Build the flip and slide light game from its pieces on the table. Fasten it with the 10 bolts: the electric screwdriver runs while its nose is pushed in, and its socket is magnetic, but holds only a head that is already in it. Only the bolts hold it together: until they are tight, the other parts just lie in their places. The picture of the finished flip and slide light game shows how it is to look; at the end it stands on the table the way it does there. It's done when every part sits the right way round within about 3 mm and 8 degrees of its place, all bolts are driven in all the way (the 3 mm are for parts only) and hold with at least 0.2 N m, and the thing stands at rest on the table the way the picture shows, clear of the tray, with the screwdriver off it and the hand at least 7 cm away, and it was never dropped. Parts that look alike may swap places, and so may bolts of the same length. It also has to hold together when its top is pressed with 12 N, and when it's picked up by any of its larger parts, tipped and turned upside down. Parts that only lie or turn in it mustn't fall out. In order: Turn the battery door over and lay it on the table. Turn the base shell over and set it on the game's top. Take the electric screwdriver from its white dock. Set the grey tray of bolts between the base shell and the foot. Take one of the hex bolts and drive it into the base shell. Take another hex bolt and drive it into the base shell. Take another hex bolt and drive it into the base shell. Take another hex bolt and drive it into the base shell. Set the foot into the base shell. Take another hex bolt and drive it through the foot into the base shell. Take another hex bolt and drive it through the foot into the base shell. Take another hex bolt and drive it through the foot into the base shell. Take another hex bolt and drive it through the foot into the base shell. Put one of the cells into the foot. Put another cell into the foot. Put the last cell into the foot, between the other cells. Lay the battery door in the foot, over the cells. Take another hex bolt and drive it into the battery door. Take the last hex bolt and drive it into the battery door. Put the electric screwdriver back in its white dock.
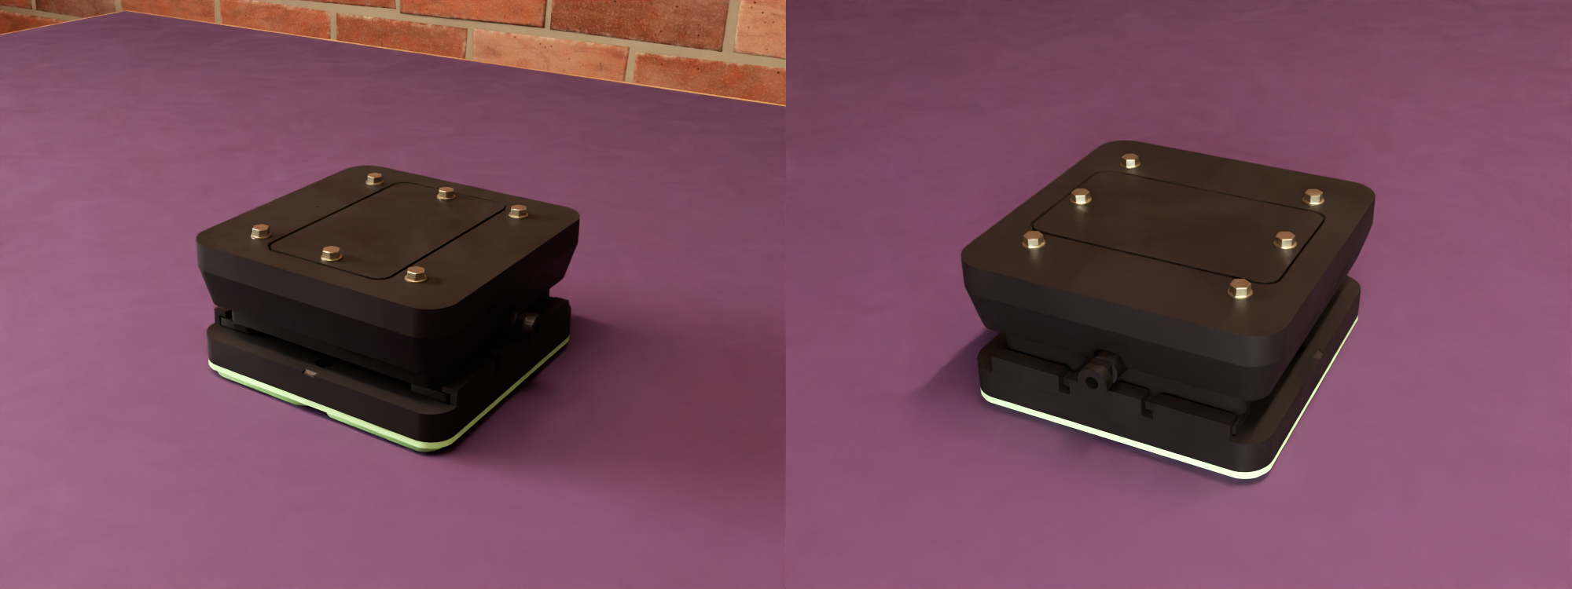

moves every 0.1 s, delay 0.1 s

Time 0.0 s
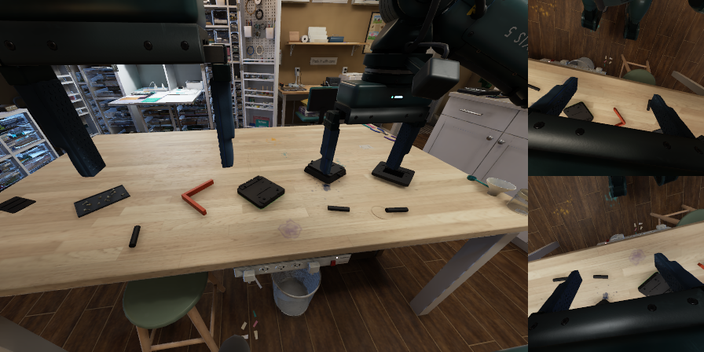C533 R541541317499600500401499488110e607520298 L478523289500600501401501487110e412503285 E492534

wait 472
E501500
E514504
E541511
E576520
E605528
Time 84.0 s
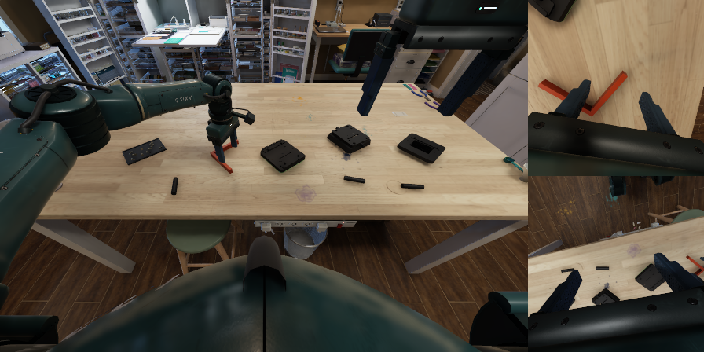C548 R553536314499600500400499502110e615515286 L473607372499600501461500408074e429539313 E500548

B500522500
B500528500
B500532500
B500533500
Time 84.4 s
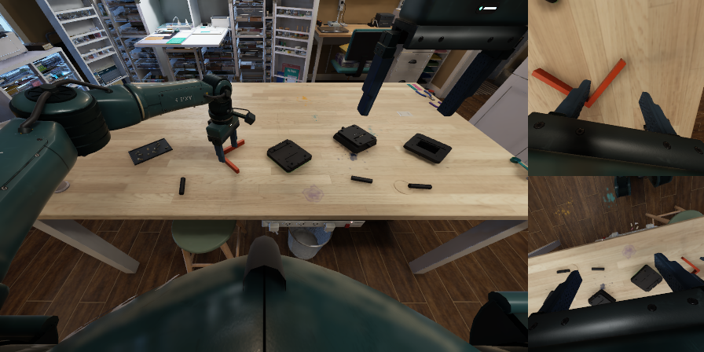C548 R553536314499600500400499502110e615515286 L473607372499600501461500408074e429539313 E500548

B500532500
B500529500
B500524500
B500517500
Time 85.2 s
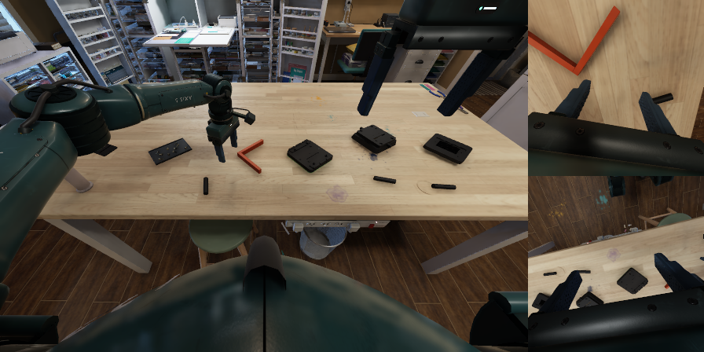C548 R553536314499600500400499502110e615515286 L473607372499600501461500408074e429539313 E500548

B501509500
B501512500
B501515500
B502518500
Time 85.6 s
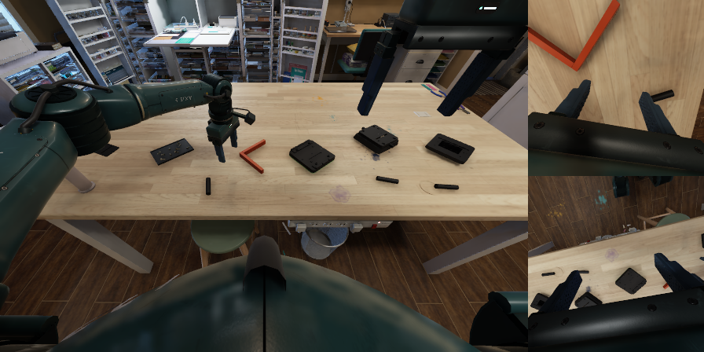C548 R553536314499600500400499502110e615515286 L473607372499600501461500408074e430539313 E500548

B502520500
B502522500
B502525499
B502527499
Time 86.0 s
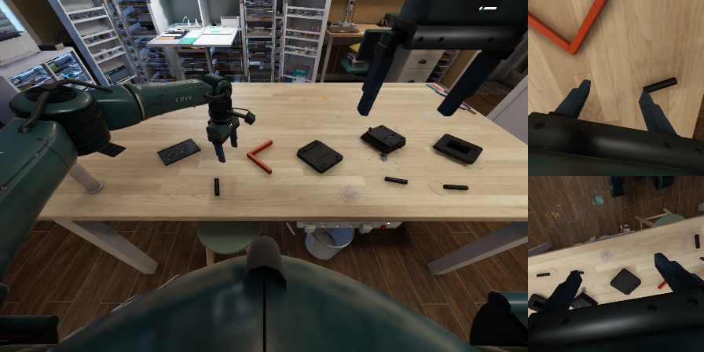C548 R553536314499600500400499502110e615515286 L473607372499600501461500408074e429539313 E500548

B503530500
B503531500
B503533500
B503535499
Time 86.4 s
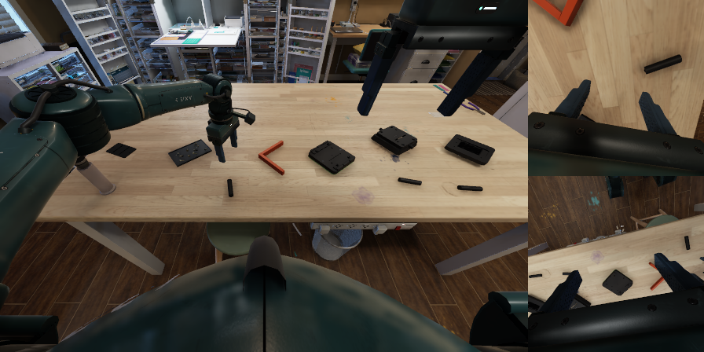C548 R553536314499600500400499502110e615515286 L473607372499600501461500408074e430539313 E500548

B504537499
B504538500
B504539500
B504540500
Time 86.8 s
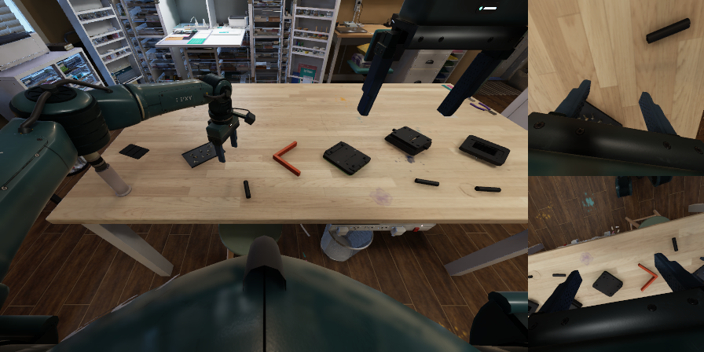C548 R553536314499600500400499502110e615515286 L473607372499600501461500408074e429539313 E500548

B504540499
B504541499
B504542499
B504542500
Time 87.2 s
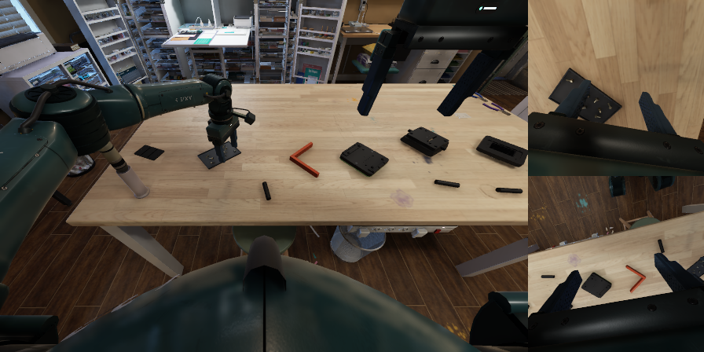C548 R553536314499600500400499502110e615515286 L473607372499600501461500408074e429539313 E500548

B504542500
B504542500
B504541499
B503540499
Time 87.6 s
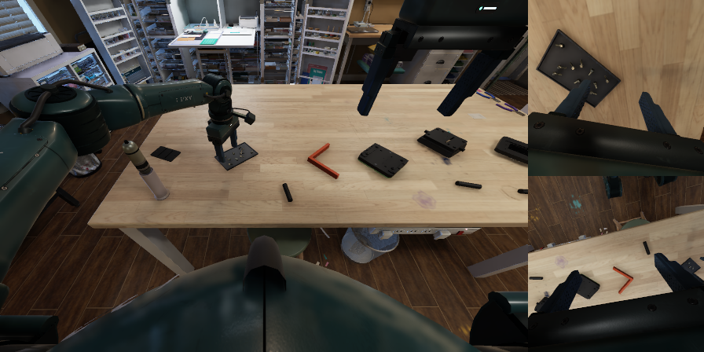C548 R553536314499600500400499502110e613515286 L473607372499600501461500408074e427539314 E500548

B503539499
B503538500
B504536500
B504536500
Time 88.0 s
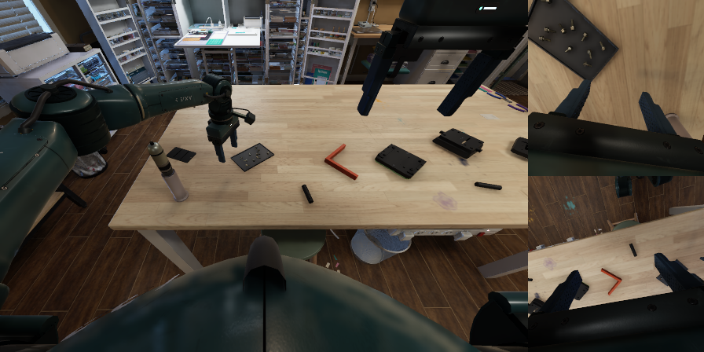C548 R553536314499600500400499502110e615515286 L473607372499600501461500408074e430539313 E500548

B504534499
B503532499
B503530500
B502528500
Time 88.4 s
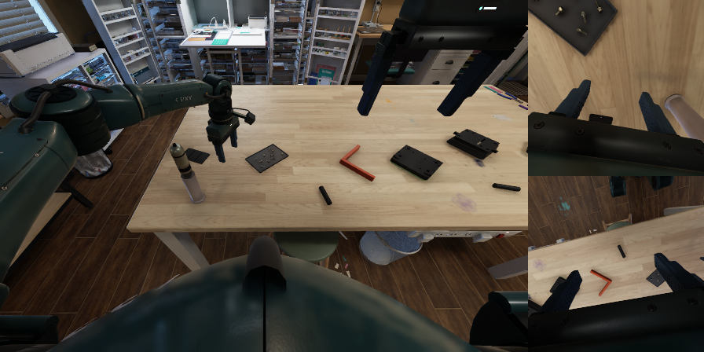C548 R553536314499600500400499502110e615515286 L473607372499600501461500408074e430539313 E500548

B502526500
B502523500
B502521500
B502518500
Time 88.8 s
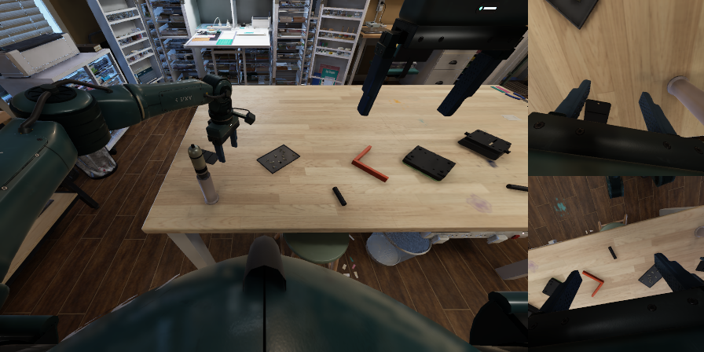C548 R553536314499600500400499502110e615515286 L473607372499600501461500408074e429539313 E500548

B502515499
B501512500
B501510500
B500507500
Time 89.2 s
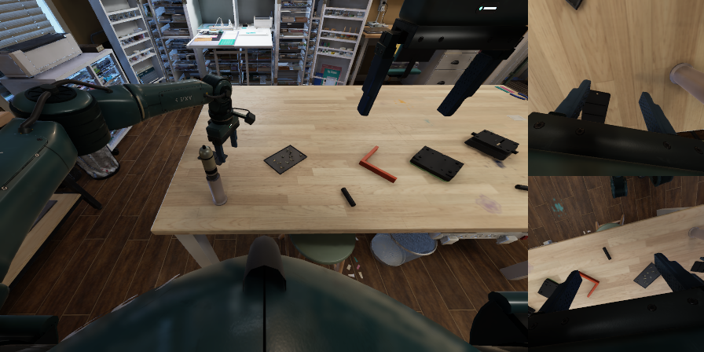C548 R553536314499600500400499502110e615515286 L473607372499600501461500408074e429539313 E500548

hold
B501503500
B506507500
B513514500
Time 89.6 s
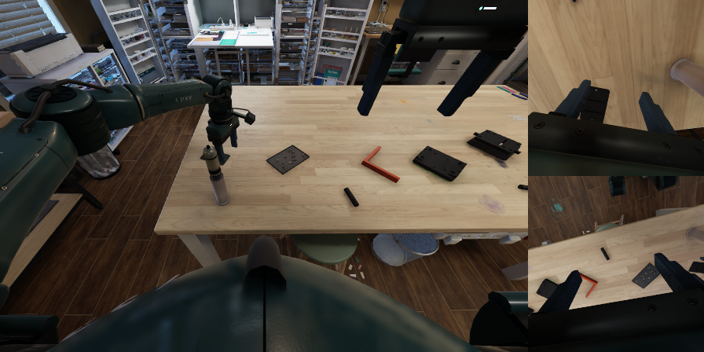C548 R553536314499600500400499502110e615515286 L473607373499600501461500408074e429539313 E500548

B520522500
B525528500
B529532500
B530533501
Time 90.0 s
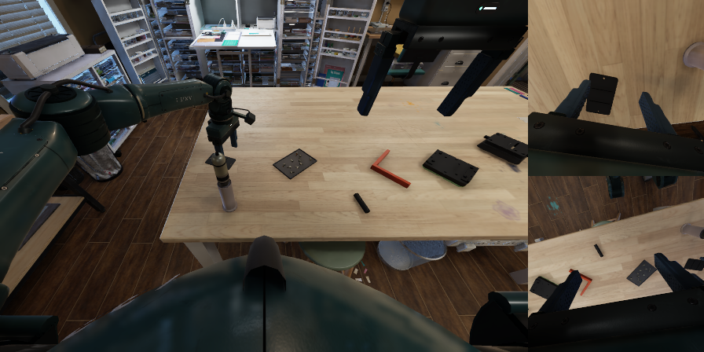C548 R553536314499600500400499502110e615515286 L473607372499600501461500408074e429539313 E500548

B528532501
B525529500
B520523500
B513515500
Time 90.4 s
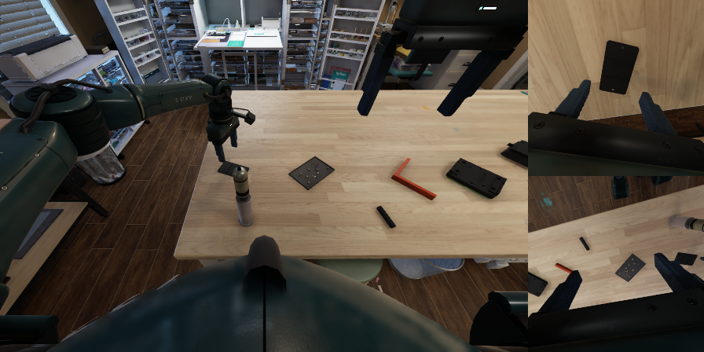C548 R553536314499600500400499502110e615515286 L473607372499600500461500408074e430539313 E500548

B506507500
hold
hold
hold
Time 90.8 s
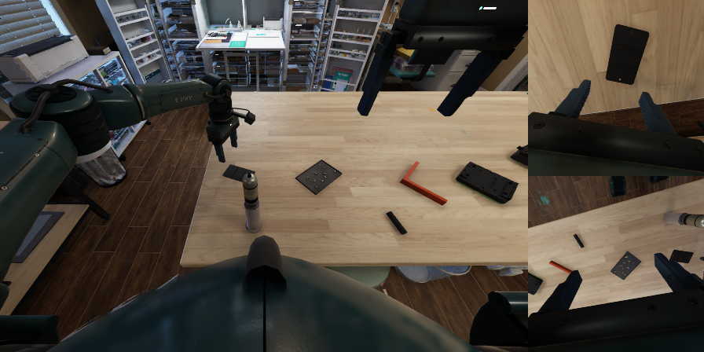C548 R553536314499600500400499502110e615515286 L473607372499600500461500408074e430539313 E500548

hold
hold
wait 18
L500501500
L500504499
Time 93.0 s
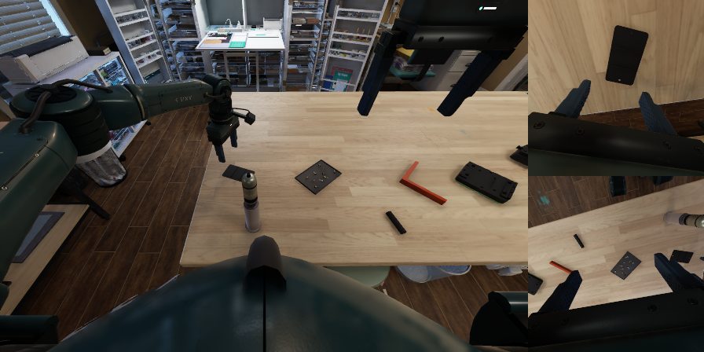C548 R553536314499600500400499502110e615515286 L473607372499600501461500408074e429539313 E500548

L500510498
L500517496
L500522495500499500500
L501524495
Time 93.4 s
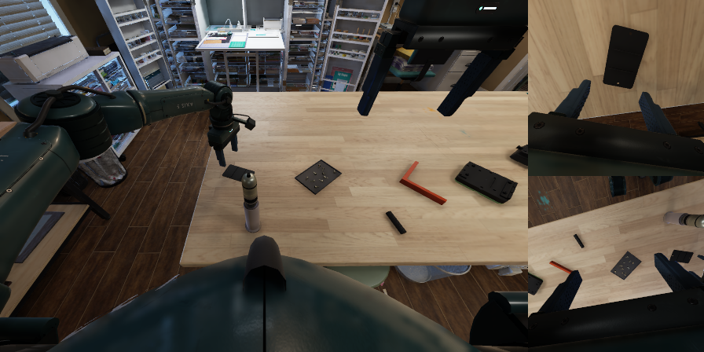C548 R553536314499600500400499502110e615515286 L473612371499600500461500408074e429540313 E500548

L501524496
L500522498
L499518499
L499514500
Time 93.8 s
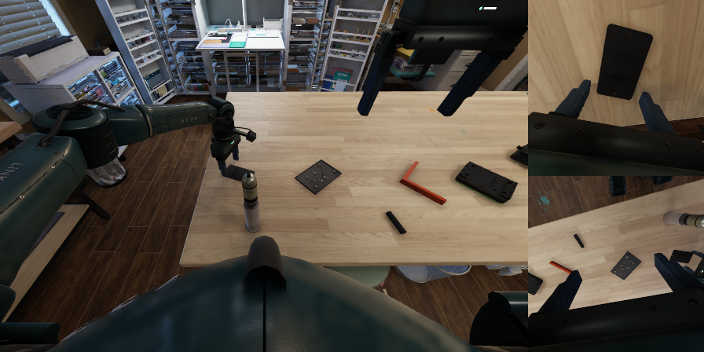C548 R553536314499600500400499502110e615515286 L473622370499600500462500407074e430545313 E500548

L500512500
L500510500
L500507500
hold
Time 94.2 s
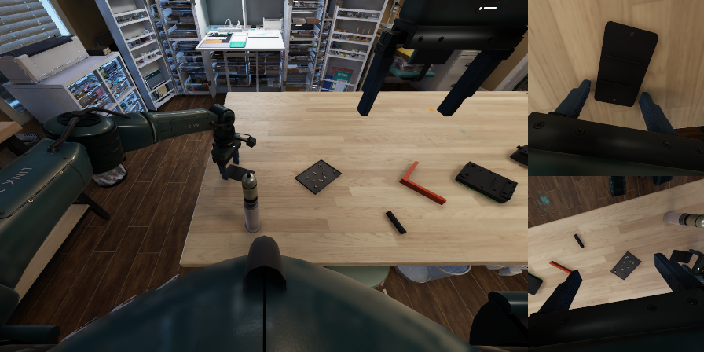C548 R553536314499600500400499502110e615515286 L473626370499600500462500407074e431548313 E500548

L500501500
L500501500500500500460
L500501500500500500460
L500501500500500500460
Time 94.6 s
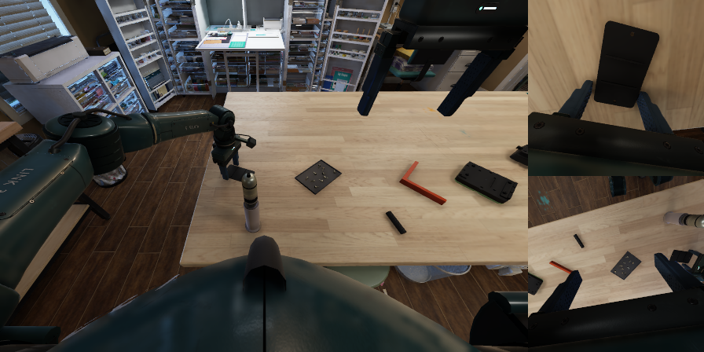C548 R553536314499600500400499502110e615515286 L473627370499600501462500407064e431549313 E500548

L500501500500500500460
L500501500500500500490
L500501500500500500490
L500501500500500500490
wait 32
R499501501500501501464
R498502502500504504500e503499496 L500498500
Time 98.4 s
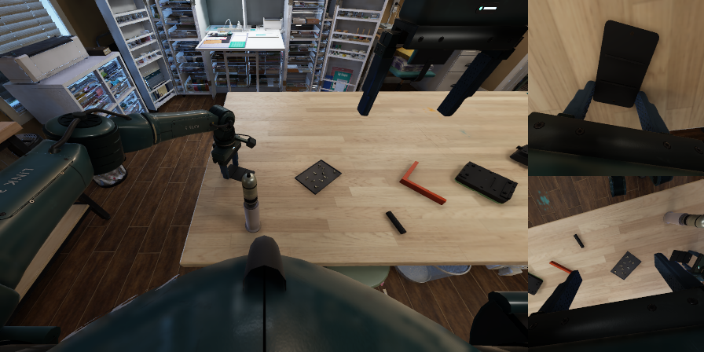C548 R553536314499600500400499502109e615515286 L473627370499600501462500407061e431549313 E500548

R495505505499508508500 L500493499
R490508510498515515500 L501484499500499499500
R486512514496520521500 L503475498500499496500
R483514515494525525500 L506468495500497490500
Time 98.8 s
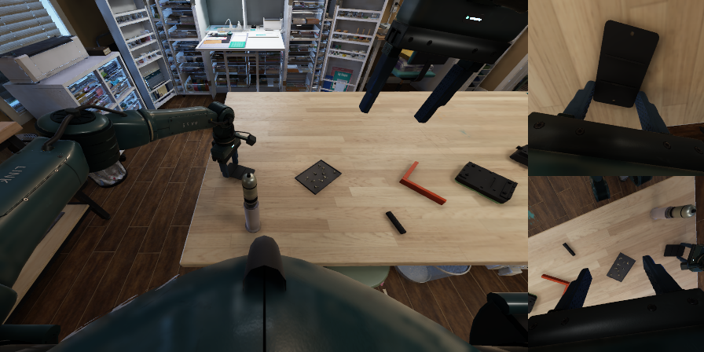C548 R550539317483599499403484518074e617517284 L473623369500600501463501407061e429547313 E500548

R482515516491527528500 L511464490499496482500
R482514517488526529500e516522484 L517461485498494473500
R483514519486525529500 L522458481496492466500
R483514520483524528500 L524458479495492462500
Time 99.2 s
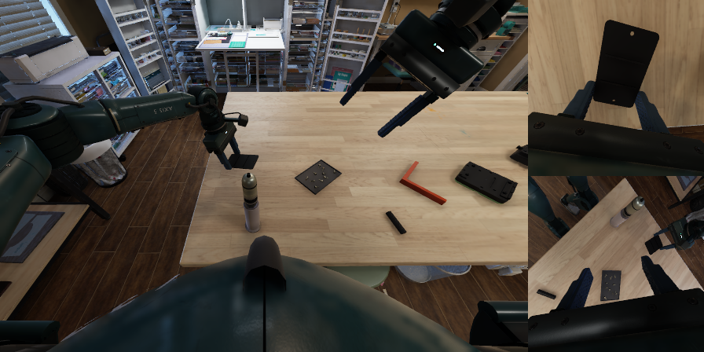C548 R542544325446584499429455555074e624526279 L479607365529596500471509405061e417543309 E500548

R484514519481522528500 L523458478495492460500
R485514519479519529500 L521457476494493460500
R485513519477517529500 L519454475492494459500e469524473
R485511519476514527500e500522500 L519454476492495461500
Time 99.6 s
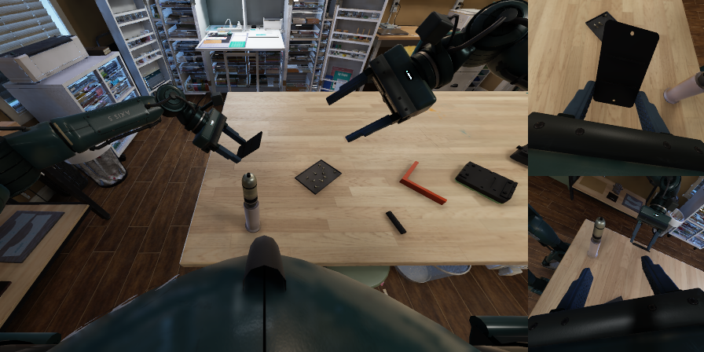C548 R536549334417555500470455584074e627536275 L488588355575566500488513402061e400550299 E500548

R486510519476511526500 L519457479492496463500
R486509519475509527500 L519458481492497464500
R485509518476507525500 L519465484492498468500
R482508514479505521500 L521472488494499476500
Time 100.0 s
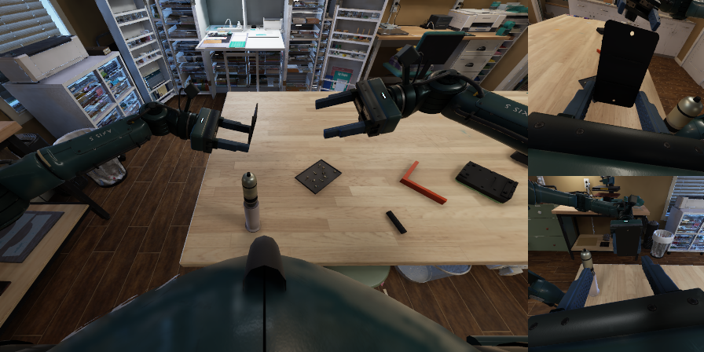C548 R531553342402520501497482598074e626545277 L495570347598520499498505400061e393560291 E500548

R478506509485503516500 L523481492496500484500
R474503506491501510500 L522489496498500492500
R471500503 L517497500
R471499501499500501500 L510500500
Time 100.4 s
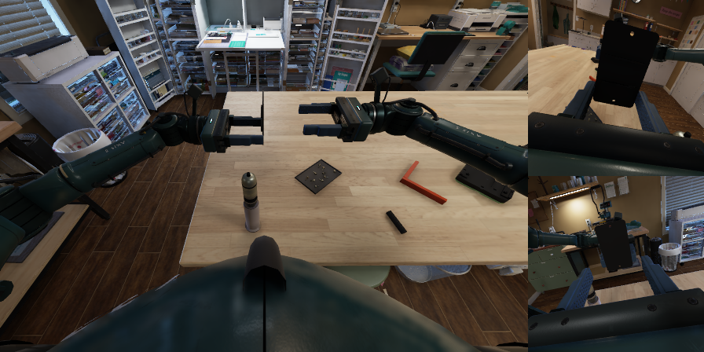C548 R522555346400500502502501600074e621554282 L504563344600501499499500400061e397568290 E500548

R474500499e490500511 L505500500
R481500499
R489500499
R495501500
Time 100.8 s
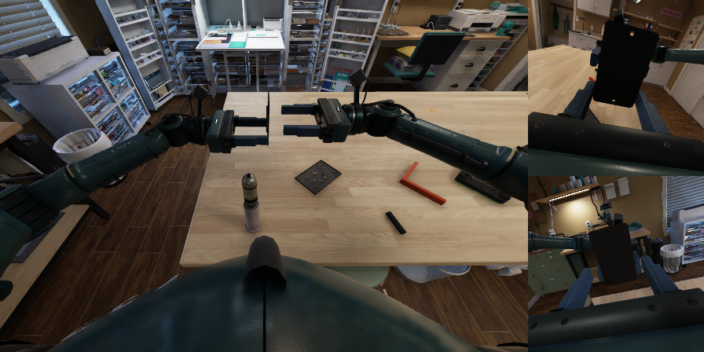C548 R512556346400500502502501600074e617556287 L506564344600501500500500400061e399569291 E500548

R499500500
hold
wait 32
R499500500
R497499500
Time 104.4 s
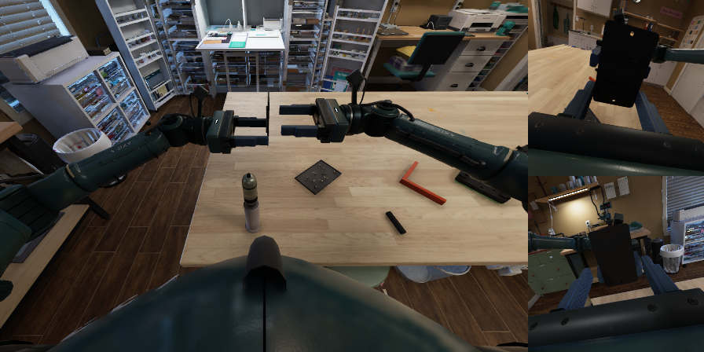C548 R512556346400500502502501600074e616556287 L506564344600501499499500400061e398569291 E500548

R495499500
R494499500
R494499500500500501500
R494499500
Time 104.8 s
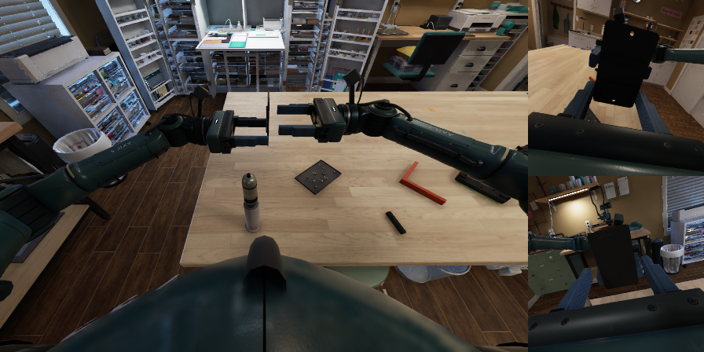C548 R510556346400500502502501600074e615556288 L506564344600501499499500400061e398569291 E500548

R494500500
R494500500
R494501500
R493501500
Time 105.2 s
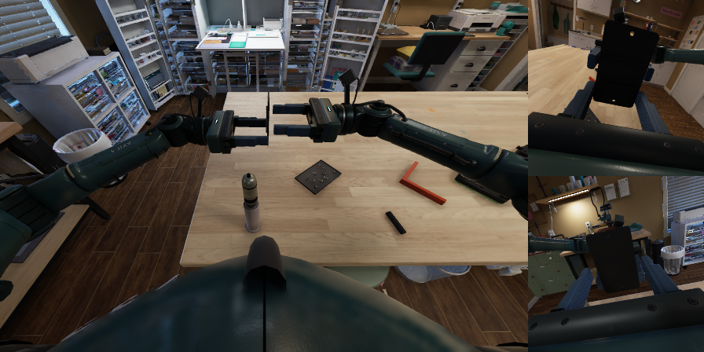C548 R507555346400499502502501600074e614557289 L506564344600501499499500400061e398569291 E500548

R493500501
R494500501
R495500500
hold
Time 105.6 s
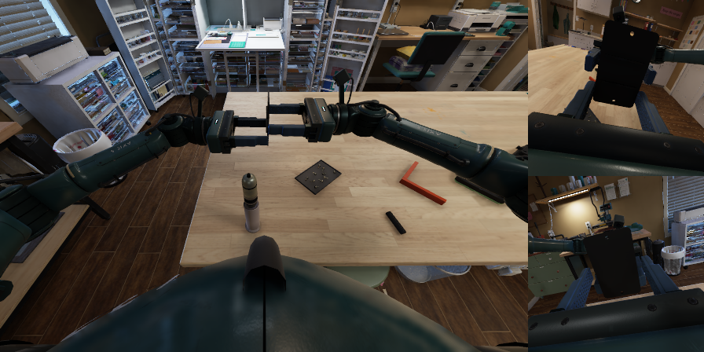C548 R505555346400499502502502600074e612557290 L506564344600501499499500400061e398569291 E500548

R498500500
R499500500500499500460
R500500500500499500460
R500500500501500500460
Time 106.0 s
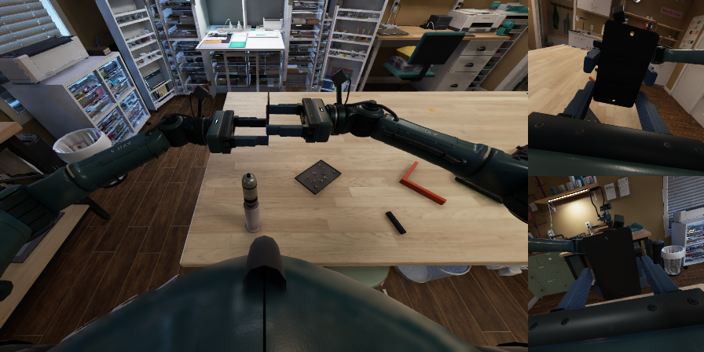C548 R504556346400499502502502600074e612557291 L506564344600501499499500400061e398569291 E500548

R500500500501500500460
R500500501500500500490
R500500501500500500490
R500500500500501500490
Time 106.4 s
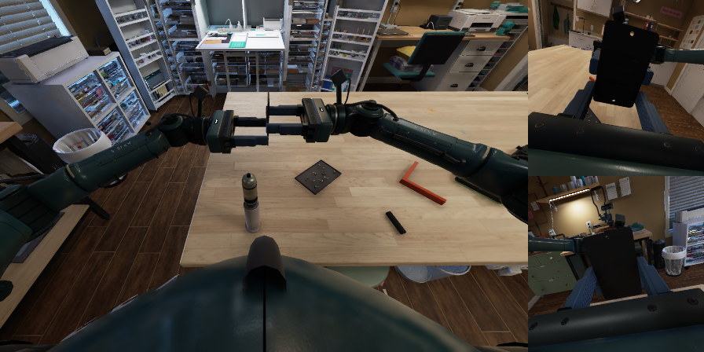C548 R504556346400499501501501600062e612557291 L506564344600501500500500400061e399569291 E500548

hold
hold
hold
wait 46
L500500500500500500516
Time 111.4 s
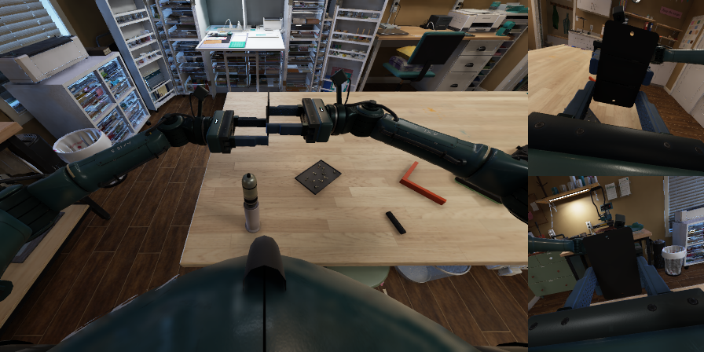C548 R504556346400499501501501600061e612557291 L506564344600501499499500400061e399569291 E500548

hold
hold
hold
hold
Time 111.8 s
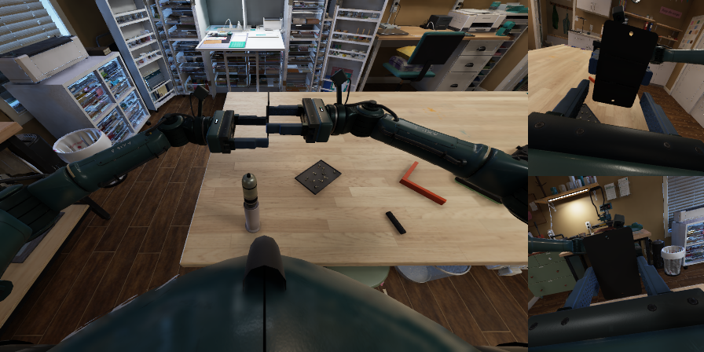C548 R504556346400499502502501600061e612557291 L506564344600501499499500400077e399569291 E500548

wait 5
L499500500
L496501500
L491501500
L484500500
R502500500 L476500499
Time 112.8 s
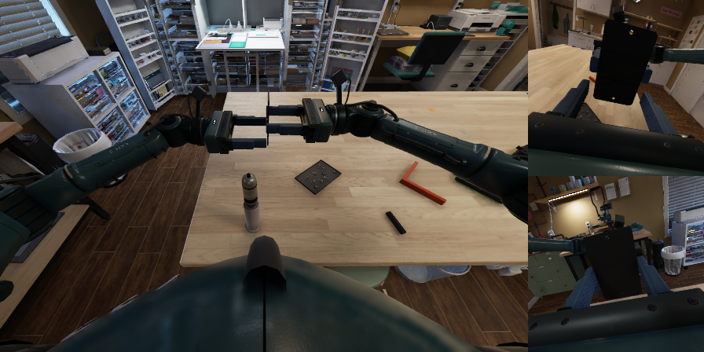C548 R504556346400499502502501600061e612557291 L504564344600501499499500400077e398569290 E500548

R507499500 L467500499
R511497500 L460500500
R514490499501500498500 L455500500501500501500
R513482497502499495500 L453500499504500504500
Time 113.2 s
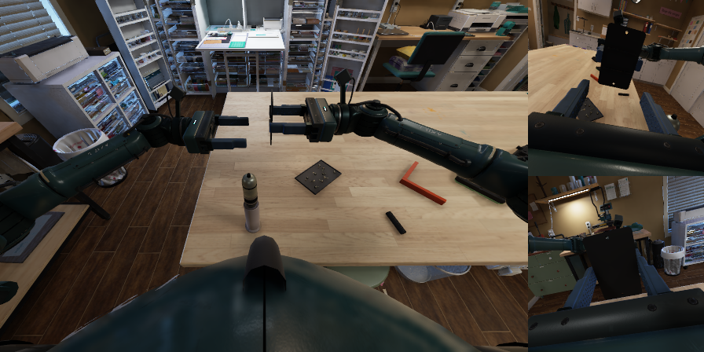C548 R506555346400499502502501600061e613557290 L491564344600501500500500400077e391568285 E500548

R510471494503499492500 L456499496508501511500
R505462491504500491500e509463498 L460499493513502517500
R501452489505500489500 L463499488519505524500
R498450488505499488500 L465499484522507529500
